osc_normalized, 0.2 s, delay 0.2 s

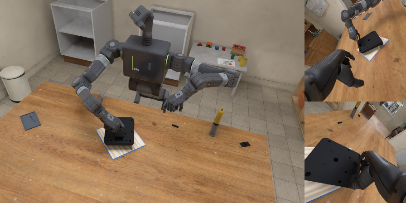R 493 -33 129, -3 -4 -100, -13 99 -4, 25, tips 16 19 106, 16 75 108, 6 44 67, -10 41 60, -22 40 54. L 382 271 286, 1 -1 -100, -50 86 -1, 52, tips 15 -1 124, 15 -92 125, 7 -44 74, -10 -40 66, -21 -39 59. Base. Camera 1322 364 1126, -75 -17 -65, -28 96 7

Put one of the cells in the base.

[0.019, 0.059, -0.096, 0.029, -0.006, 0.071, 0.54, 0.000, 0.000, 0.000, 0.000, 0.000, 0.000, 0.000, 0.000, 0.000, 0.000, 0.000, 0.000, 0.000, 0.000, 0.000, 0.000, 0.000, 0.000, 0.000, 0.000, 0.000, -0.09, 0.000, 0.000, 0.000, 0.000, 0.000, 0.000, 0.000, 0.000, 0.000, 0.000, 0.000, 0.000, 0.000, 0.000, 0.000, 0.000, 0.000, 0.000]
